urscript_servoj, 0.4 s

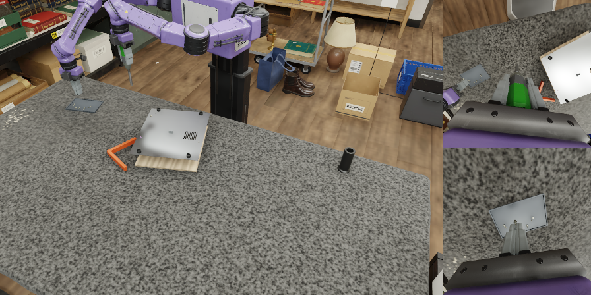R joints 106 56 43 79 -48 -70 10, 537 -410 77, -1 8 -100, -36 93 8, 2. L joints 89 -11 102 71 -49 -128 116, 427 -154 273, -2 1 -100, 19 98 1, 33. Torso joints 761. Base. Camera 1252 940 919, -62 -45 -65, -60 80 1
servoj([1.8535, 0.9706, 0.7517, 1.3797, -0.8377, -1.2146, 0.1740]) # right
rq_move(250) # right
servoj([1.5473, -0.1846, 1.7885, 1.2415, -0.8612, -2.2308, 2.0306]) # left
rq_move(165) # left
set_torso([0.761])
set_base([0.000, 0.000, 0.0000])

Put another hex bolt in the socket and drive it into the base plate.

servoj([1.8478, 0.9936, 0.7588, 1.3389, -0.3491, -1.4248, 0.4464]) # right
rq_move(255) # right
servoj([1.5561, -0.2109, 1.7895, 1.2149, -0.8661, -2.2183, 2.0242]) # left
rq_move(192) # left
